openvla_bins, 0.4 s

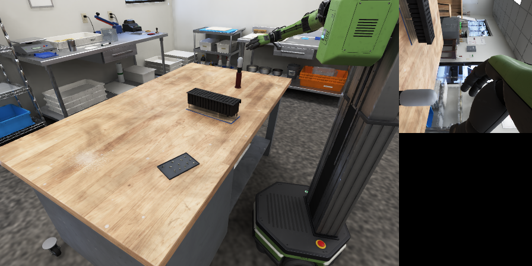R 345 -584 1521, -78 25 57, -54 17 -82, 56, tips 15 12 124, 23 82 125, 6 83 125, -10 41 66. Base. Camera 606, 0 -84 -54

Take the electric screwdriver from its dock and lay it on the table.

121 170 132 168 121 109 149 128 128 128 128 128 128 128 128 128 128 128 128 128 128 128
